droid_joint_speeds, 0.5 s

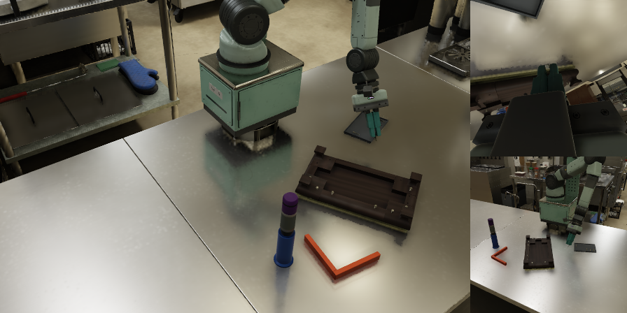R joints -76 55 -25 128 56 -16 -137, 332 229 75, 55 -12 -82, 52 82 23, 6. Camera 972 -709 882, -63 42 -65, 56 83 0

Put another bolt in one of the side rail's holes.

[0.79, -0.18, 0.21, -0.25, -0.01, 0.52, 0.23, 1.00]
